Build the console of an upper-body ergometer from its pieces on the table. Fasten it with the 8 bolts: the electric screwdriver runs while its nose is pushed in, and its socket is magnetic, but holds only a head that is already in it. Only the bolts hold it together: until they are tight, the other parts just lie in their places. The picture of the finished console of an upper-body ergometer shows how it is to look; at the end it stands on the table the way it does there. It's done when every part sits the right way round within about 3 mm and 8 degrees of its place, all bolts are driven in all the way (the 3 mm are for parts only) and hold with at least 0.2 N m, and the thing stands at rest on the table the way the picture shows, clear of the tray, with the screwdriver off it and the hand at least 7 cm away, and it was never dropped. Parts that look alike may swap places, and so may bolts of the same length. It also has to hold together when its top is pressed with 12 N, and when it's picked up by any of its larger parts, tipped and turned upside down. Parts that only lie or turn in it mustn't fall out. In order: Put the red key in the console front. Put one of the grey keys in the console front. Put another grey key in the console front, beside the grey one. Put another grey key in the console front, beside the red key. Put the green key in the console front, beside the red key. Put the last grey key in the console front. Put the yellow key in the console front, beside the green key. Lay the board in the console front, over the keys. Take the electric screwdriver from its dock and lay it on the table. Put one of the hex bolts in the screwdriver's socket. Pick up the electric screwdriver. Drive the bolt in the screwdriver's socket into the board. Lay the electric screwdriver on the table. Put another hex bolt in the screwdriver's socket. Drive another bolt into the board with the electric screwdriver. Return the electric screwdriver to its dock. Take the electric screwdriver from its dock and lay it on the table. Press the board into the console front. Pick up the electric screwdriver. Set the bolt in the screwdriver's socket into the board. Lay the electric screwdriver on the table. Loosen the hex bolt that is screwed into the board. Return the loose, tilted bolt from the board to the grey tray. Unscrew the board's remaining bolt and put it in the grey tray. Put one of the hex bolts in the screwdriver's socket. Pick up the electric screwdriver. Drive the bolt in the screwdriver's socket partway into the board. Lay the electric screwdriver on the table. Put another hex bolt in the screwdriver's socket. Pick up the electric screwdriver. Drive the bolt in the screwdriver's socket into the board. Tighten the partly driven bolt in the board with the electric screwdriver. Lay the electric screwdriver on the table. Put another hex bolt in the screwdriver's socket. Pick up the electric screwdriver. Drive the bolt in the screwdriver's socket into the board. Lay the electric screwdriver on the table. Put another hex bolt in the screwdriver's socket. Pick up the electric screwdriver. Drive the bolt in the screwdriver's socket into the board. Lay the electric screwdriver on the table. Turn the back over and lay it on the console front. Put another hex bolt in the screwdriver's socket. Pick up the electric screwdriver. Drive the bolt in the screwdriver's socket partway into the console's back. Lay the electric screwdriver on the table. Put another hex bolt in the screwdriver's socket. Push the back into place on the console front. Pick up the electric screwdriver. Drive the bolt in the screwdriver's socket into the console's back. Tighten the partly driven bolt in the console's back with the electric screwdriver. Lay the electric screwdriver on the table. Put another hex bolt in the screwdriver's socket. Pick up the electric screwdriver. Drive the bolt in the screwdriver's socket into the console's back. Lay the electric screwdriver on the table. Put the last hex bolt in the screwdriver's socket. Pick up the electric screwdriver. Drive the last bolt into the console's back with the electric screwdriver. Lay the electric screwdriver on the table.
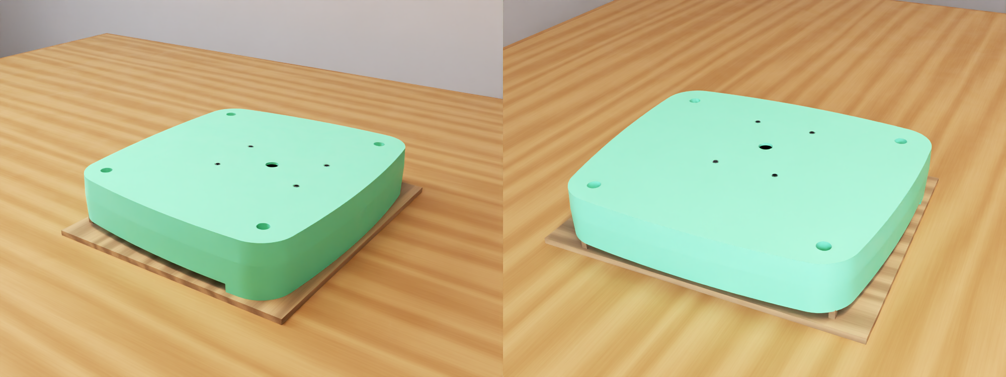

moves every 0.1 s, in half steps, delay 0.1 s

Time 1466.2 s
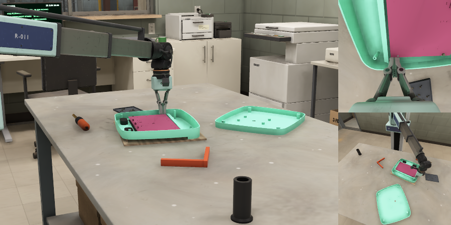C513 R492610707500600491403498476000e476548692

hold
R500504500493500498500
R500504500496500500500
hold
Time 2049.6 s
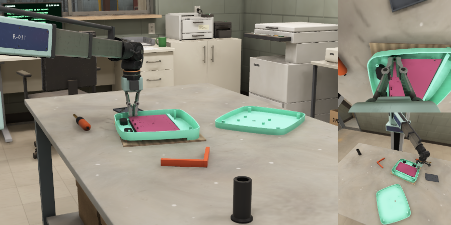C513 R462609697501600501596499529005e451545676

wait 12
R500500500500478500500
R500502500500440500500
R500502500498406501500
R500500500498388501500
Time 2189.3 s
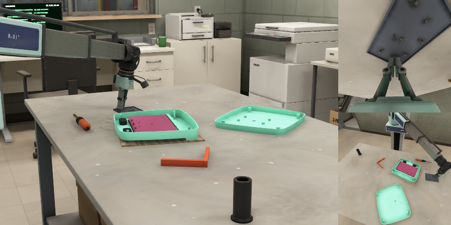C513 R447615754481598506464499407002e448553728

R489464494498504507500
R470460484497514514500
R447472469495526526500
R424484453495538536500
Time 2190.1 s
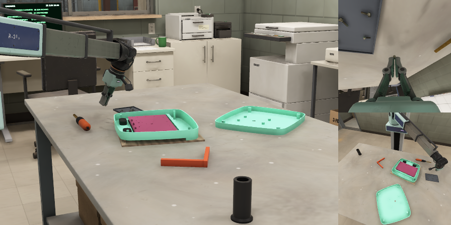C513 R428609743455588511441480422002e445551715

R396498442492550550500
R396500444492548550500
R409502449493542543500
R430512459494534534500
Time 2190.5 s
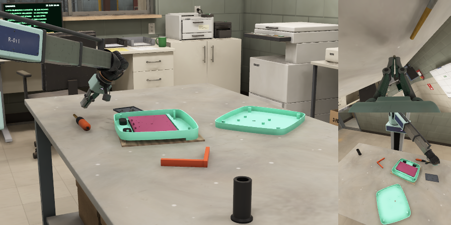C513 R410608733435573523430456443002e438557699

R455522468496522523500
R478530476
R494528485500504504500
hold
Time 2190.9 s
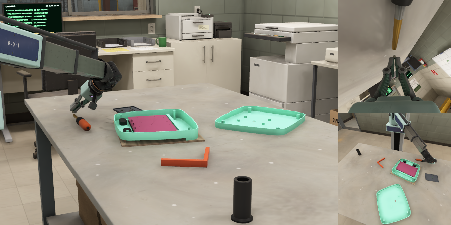C513 R402612727430565530430446453002e433565688

R501508497
hold
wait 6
R499500498
R503500492
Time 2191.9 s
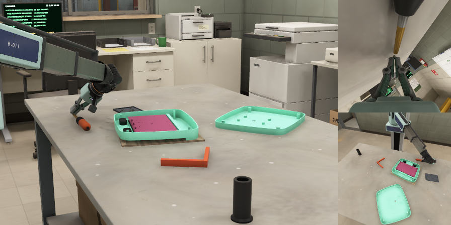C513 R402613727430565530430446453002e433567687

R507500484
R509500479
R509500479
R507500484
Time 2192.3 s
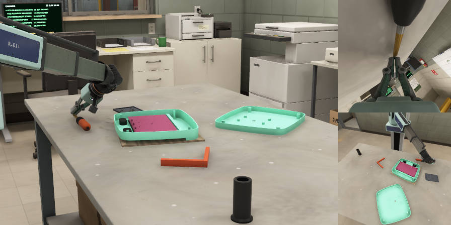C513 R403613724430565530430446453002e434567685

R506500489
R503500492
R503500492
R502498493501502497500
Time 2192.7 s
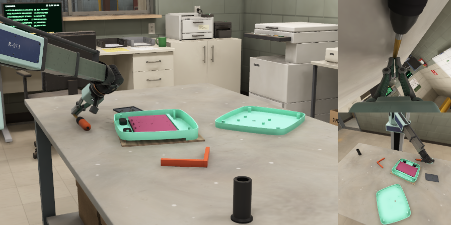C513 R404613723430564530430446453002e435567683

R502498493502502493500
R500496494504504483500
R498494494507506474500
R498494494507506463500
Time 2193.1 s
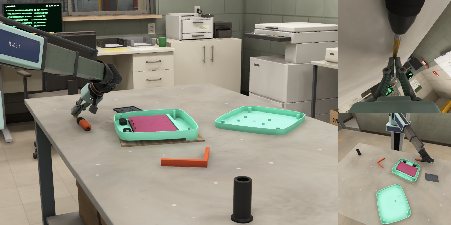C513 R404613722434568533426451454002e433565681

R496494495507508458500
R496496495508508454500
R494496496508508454500
R496496495510508453500
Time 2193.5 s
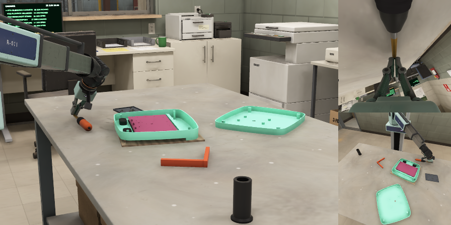C513 R404613721454580539415473456002e423559677

R495498498512506454500
R497498497512506454500
R497500497515506456500
R496500495515506456500
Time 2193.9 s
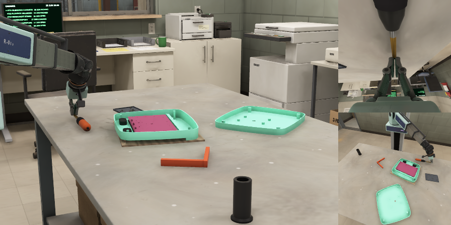C513 R404612721479587545409500458002e410555672

R496500495517504457500
R494500496515504456500
R494500496515504456500
R494500496512504454500
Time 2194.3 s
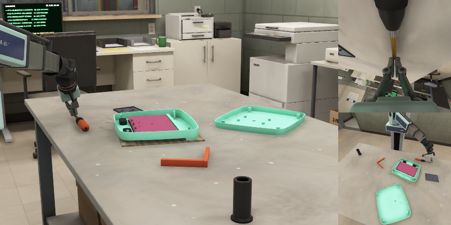C513 R404612720503584554411527462002e397556666

R494500496513504456500
R495502498512504459500
R495502498508502465500
R499502498498500484500
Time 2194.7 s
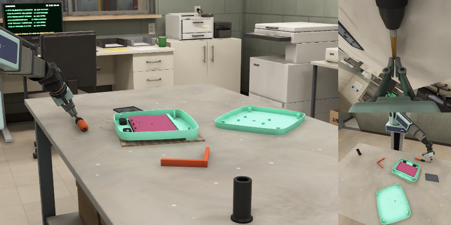C513 R404612720523577559419549467002e386559662

R504500499488500507500
R506500500480500525500
R508500499477500535500
R507500497477500539500
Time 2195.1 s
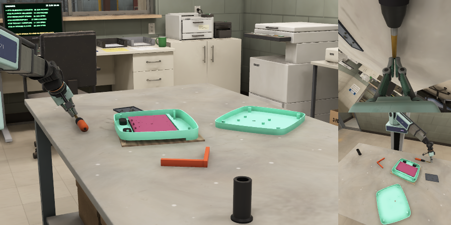C513 R404612719522581554419546464002e385559664

R506500498480500542500
R503500503482498541500
R501498508486498536500
R499498509490498523500
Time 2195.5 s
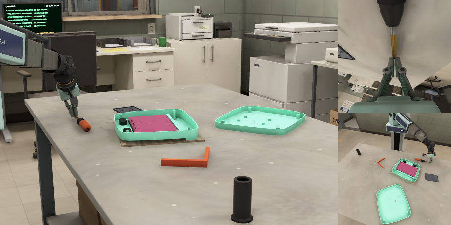C513 R405613719502590544411521460002e395554670

hold
hold
hold
hold
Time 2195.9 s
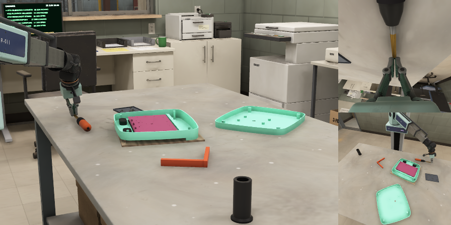C513 R404613720495591541410513458002e400553673

hold
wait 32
R500500500501502502514
R500500500501502502505
R500500500500500500500
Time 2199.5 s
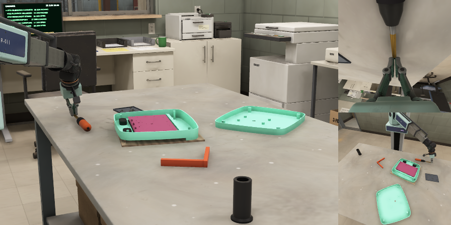C513 R404613720495591541410513459002e400553673

hold
hold
hold
R500492500
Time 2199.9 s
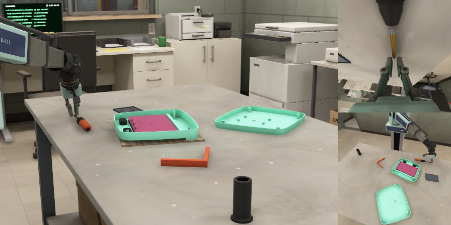C513 R404613720495591541410513459011e400553673

R499476503
R505466492496502500509
R514466469487502499500
R528478435473502498522
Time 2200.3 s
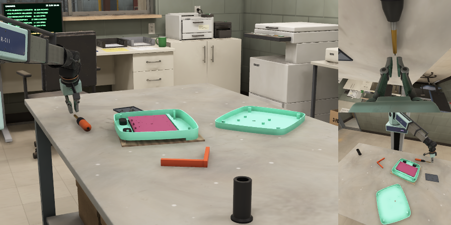C513 R404609720495591540410513459011e400550673

R540490405463504497500
R548498387454504497533
R550500382452504497500
R547500396455504496527
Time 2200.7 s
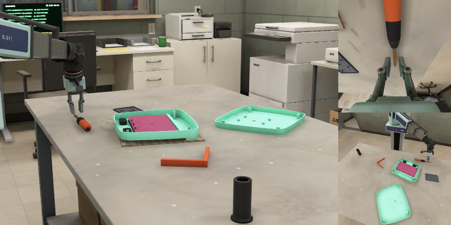C513 R410607706497597522409507458021e404544669

R537500419464502497500
R527500449476502499500
R513500473
R505500492
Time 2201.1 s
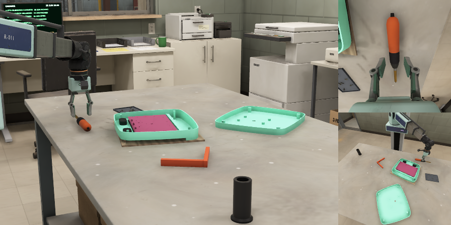C513 R418607690498600500409499459048e409543667

hold
hold
hold
hold
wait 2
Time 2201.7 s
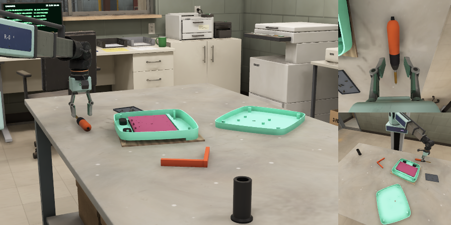C513 R418607689498600499409498459048e410543667

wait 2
R500504500
R499512503499500498500
R498524505
R498534505
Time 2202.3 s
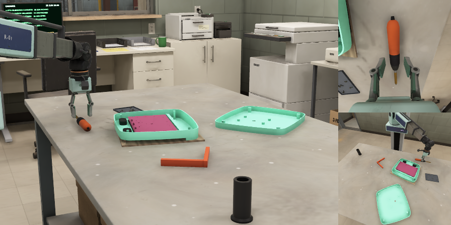C513 R418608689499600498409498459048e410544667

R499538503
R499536503
R498528501
R498518501
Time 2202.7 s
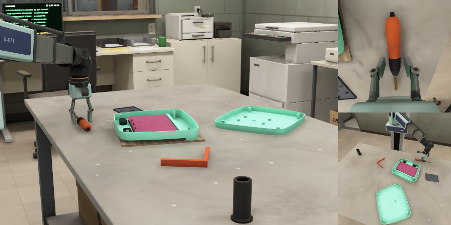C513 R418614690499600498409499459048e409549668

hold
hold
R500500500500500500460
R500500500500500500460
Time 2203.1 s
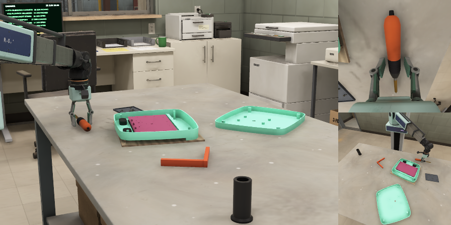C513 R417616690499600498409499459048e409551668

R502500499500500500460
R500500500500500500460
hold
hold
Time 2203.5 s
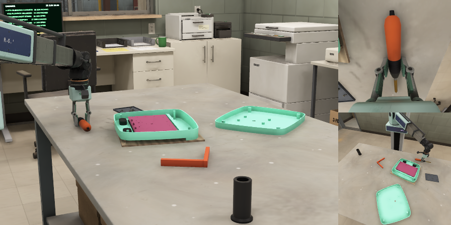C513 R417616690499600498409499459029e409551668

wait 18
R500494500
R500478500
R504456499499498498500
R510436498497494493500
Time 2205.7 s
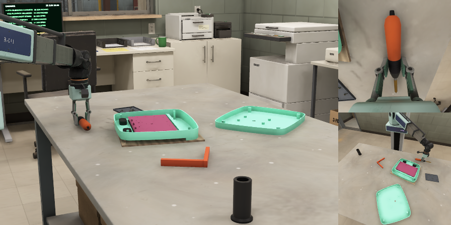C513 R417614690499600498409499459029e409550668

R522432500493488481500
R537436507487480466500
R551444510482474453500
R558450512477470447500
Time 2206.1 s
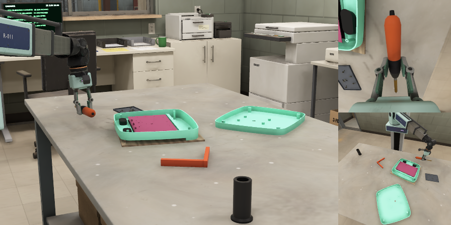C513 R422603690513599494413508451029e407541670

R560452511474470446500
R559452509470470445500
R561450508466470447500
R559448509464472447500
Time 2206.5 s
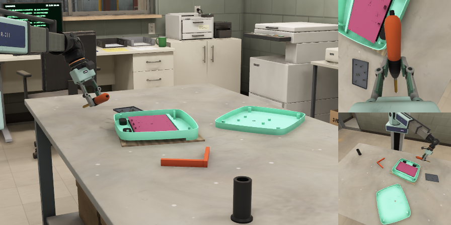C513 R433594692545588485429525434029e401539676

R562448510462474446500
R560448511460476447500
R560448511458478448500
R560448511456480448500
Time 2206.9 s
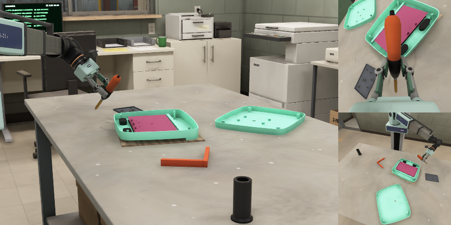C513 R444585694572565476449527418029e396542683

R560448511454482449500
R559448509453486452500
R557450508451490452500
R557452508451492452500
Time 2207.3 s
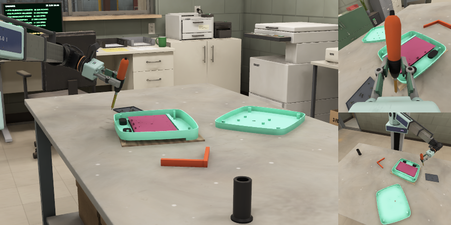C513 R455575696590533471465516408029e396550688

R550462508455494455500
R537484507465496464500
R524506506478498476500
R511524502489500487500
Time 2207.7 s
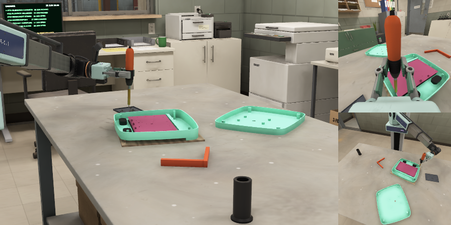C513 R463569697595503470470500405029e401560691

R504528500
R502520499
hold
hold
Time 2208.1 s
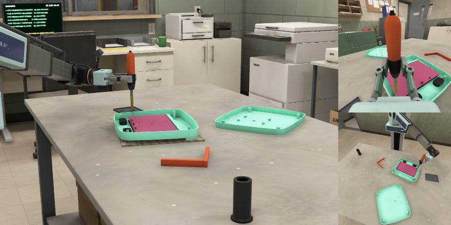C513 R464573697595498470470498405029e402567691

hold
hold
hold
hold
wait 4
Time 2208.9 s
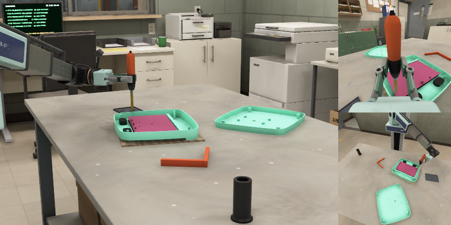C513 R465573697595499470470498405029e402567691

hold
hold
hold
hold
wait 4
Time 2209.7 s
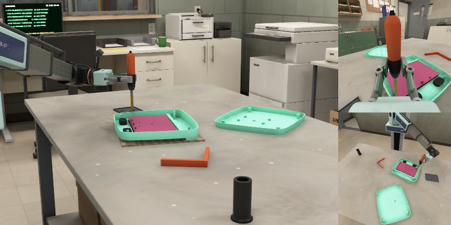C513 R465573697595499470470498405029e402567691

hold
hold
hold
hold
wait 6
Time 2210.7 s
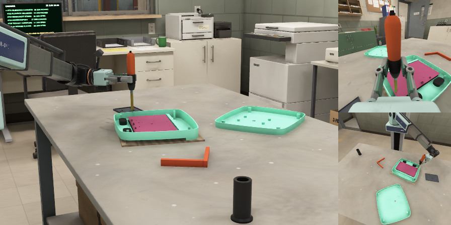C513 R465573697595499470470498405029e402567691

hold
hold
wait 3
R500502500
R499506498
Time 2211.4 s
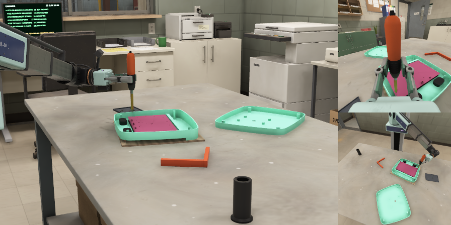C513 R465573697595499470470498405029e402567691

R499510498
R500512500
R500512500
R502512499
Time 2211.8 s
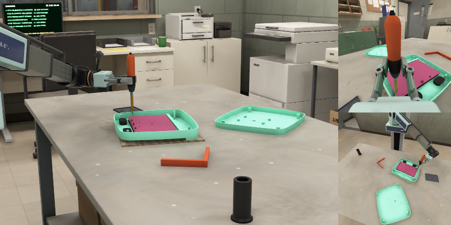C513 R465575697595499470470498405029e402569691

R501510497
R499508498
R500506500
R500504500
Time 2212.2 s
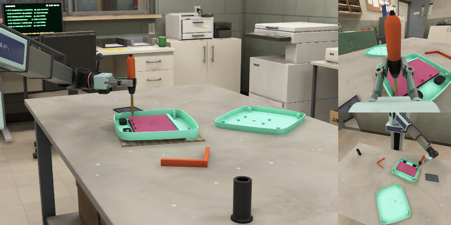C513 R465577697595499470470498405029e402570691

R500504500
R499504498
R497506499
hold
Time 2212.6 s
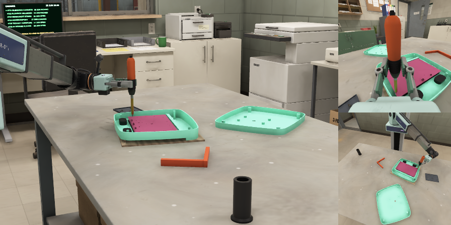C513 R465578697595499470470498405029e402571691

R500504500
R500504500
R499504498
hold
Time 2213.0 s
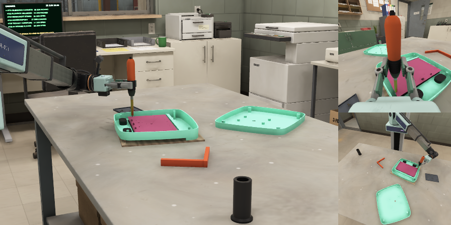C513 R465579697595499470470498405029e402572691

hold
R500500500
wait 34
R500502500
R500504500
hold
hold
R500506500
hold
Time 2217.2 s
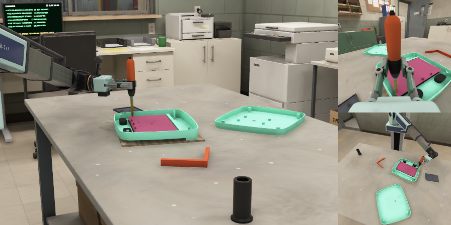C513 R464579697595498470470499405029e402573691

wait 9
R500502500
R501500502
R501498502
hold
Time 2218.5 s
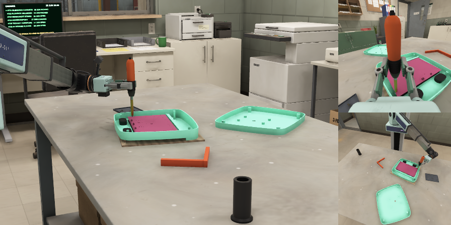C513 R464579697595498470470499405029e402573691

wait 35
R500502500
R500504500
hold
R500506500
hold
hold
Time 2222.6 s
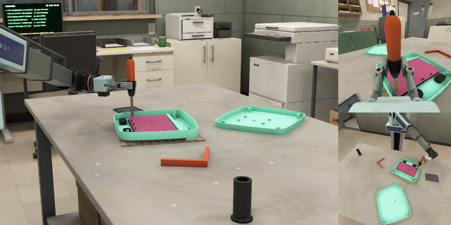C513 R464579697595498470470498405029e402573691

hold
hold
R500506500
hold
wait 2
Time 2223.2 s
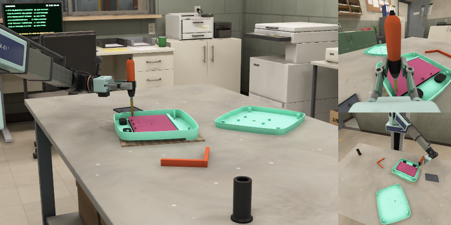C513 R464580697595498470470499405029e402573691

hold
hold
R500506500
hold
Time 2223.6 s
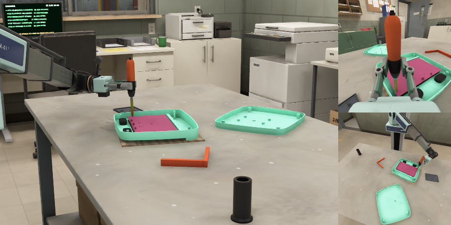C513 R464580697595498470470499405029e402573691

hold
hold
hold
hold
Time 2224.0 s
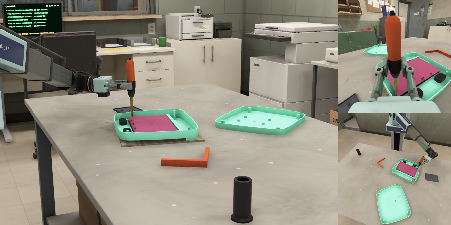C513 R464580697595498470470499405029e402573691

hold
hold
hold
hold
